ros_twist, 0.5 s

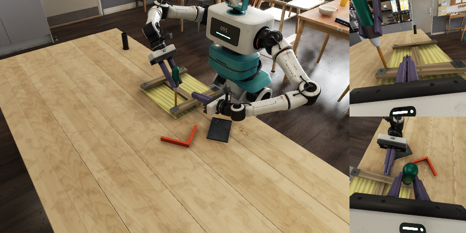R 531 96 181, -7 63 -77, 99 11 0, 32. L 438 124 89, 7 -98 -18, -100 -7 0, 2. Base. Camera 1138 889 839, -46 -61 -65, -80 60 -1

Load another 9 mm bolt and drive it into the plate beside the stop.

right_twist: {linear: {x: -0.001, y: 0.005, z: -0.003}, angular: {x: 0.00, y: 0.00, z: 0.00}}
right_gripper: {position: 0.000}
left_twist: {linear: {x: 0.000, y: 0.000, z: 0.000}, angular: {x: 0.00, y: 0.00, z: 0.00}}
left_gripper: {position: 0.000}
cmd_vel: {linear: {x: 0.000, y: 0.000}, angular: {z: 0.000}}
